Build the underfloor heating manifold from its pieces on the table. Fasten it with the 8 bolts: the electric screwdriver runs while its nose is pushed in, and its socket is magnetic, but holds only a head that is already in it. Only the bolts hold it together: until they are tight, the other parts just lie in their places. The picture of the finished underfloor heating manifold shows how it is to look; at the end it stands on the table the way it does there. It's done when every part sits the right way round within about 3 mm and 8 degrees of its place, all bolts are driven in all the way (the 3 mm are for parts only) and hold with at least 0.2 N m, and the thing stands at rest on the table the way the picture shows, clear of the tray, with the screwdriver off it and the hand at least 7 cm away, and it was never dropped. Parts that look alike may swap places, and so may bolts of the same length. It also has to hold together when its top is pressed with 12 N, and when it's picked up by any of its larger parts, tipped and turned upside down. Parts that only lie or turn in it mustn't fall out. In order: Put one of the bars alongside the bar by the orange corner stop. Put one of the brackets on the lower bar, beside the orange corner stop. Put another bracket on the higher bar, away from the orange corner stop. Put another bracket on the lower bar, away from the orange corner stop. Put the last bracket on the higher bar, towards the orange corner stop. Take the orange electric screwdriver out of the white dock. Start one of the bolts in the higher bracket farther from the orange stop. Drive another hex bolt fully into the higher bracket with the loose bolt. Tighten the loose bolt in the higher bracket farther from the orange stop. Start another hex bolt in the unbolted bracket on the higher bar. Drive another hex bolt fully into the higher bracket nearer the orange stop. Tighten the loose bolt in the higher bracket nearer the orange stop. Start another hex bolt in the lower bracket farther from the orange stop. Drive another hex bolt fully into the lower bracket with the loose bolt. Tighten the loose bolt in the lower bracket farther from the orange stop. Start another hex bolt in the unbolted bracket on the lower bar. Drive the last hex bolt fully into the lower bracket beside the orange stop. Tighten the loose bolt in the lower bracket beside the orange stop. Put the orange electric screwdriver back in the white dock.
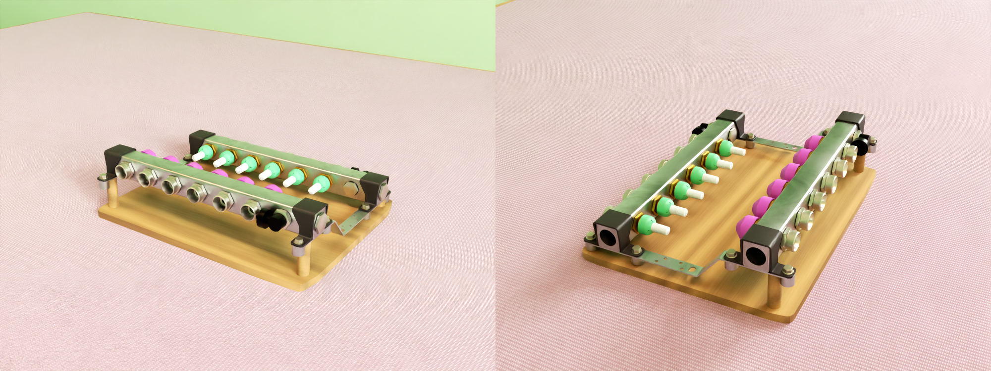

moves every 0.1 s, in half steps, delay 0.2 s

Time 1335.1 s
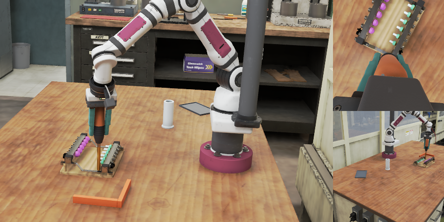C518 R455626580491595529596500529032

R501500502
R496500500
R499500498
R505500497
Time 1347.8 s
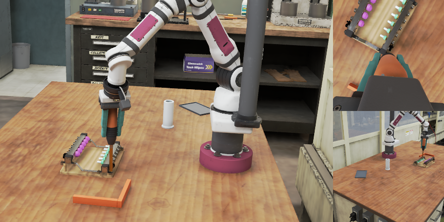C518 R464626579489595529595501533032

R502510499
R500510500
R498510501
hold
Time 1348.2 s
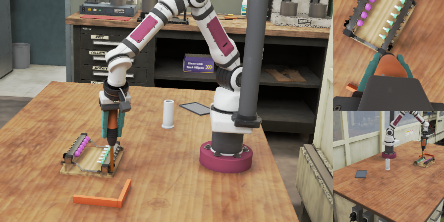C518 R464627579489595529595501533032

hold
hold
hold
R500506500
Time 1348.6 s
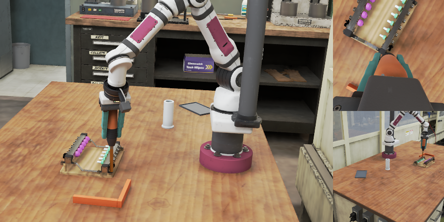C518 R465627579490595529595500533032

hold
R500508500
hold
hold
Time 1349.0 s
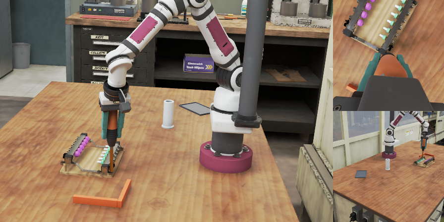C518 R465628579490595530595500533032

hold
hold
hold
hold
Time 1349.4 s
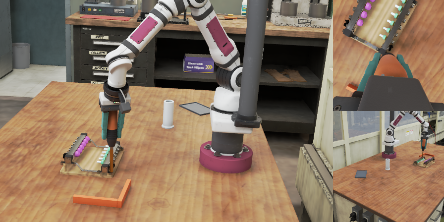C518 R465628579490595530595500532032

hold
hold
hold
hold
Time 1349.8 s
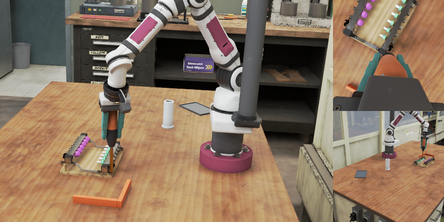C518 R465628579489595529594500533032

hold
R501504502
R501500502
R500498500
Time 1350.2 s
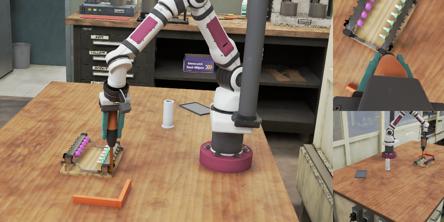C518 R465628579489595529595500533032

R500498500
R500500500500498500500
R500498500500496500500
R500496500500492500500
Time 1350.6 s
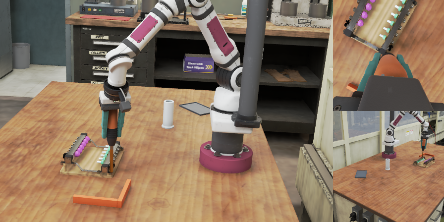C518 R465627579489595529594500533032

R498496501500492500500
hold
R500494500500500500500
R500492500500504500500
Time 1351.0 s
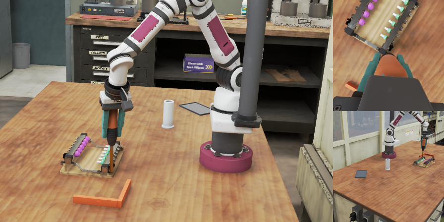C518 R464627579488595528593500537032

R500490500
hold
hold
hold
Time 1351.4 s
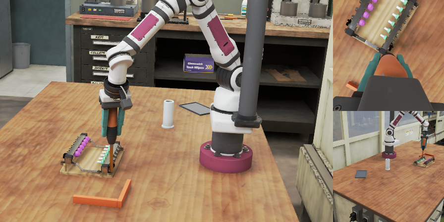C518 R464626579489595529593500535032

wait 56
R500494500
R500488500
R500476504500502500500
R499466510
R500458526500502500500
